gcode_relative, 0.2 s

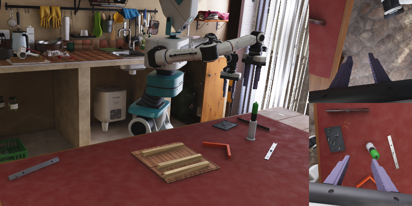R 550 -112 291, 0 -1 -100, 76 -65 0, 60. L 409 282 112, 0 1 -100, -98 22 0, 43. Base. Camera 589 -1949 702, -29 91 -29, 95 31 5

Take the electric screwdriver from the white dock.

T1 G91 G1 X22.2 Y-20.4 Z-17.2 A-0.1 B-0.1 C-3.5 S59.8
